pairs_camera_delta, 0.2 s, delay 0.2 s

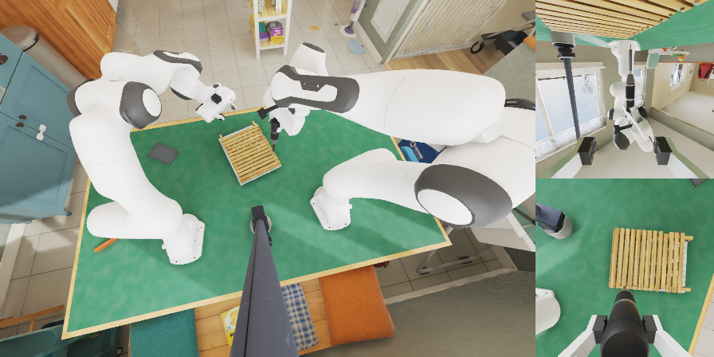R 31 -217 715, -35 52 78, -52 -80 30, 36. L -190 -318 855, 79 60 -15, 61 -74 29, 60. Camera 887, 0 -36 -93

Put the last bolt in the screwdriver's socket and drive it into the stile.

R: position x=+0 y=+6 z=+9 rotation rx=-0.2 ry=+0.1 rz=-0.1 grip=-36 | L: position x=-94 y=+22 z=-22 rotation rx=-0.1 ry=+0.2 rz=+0.5
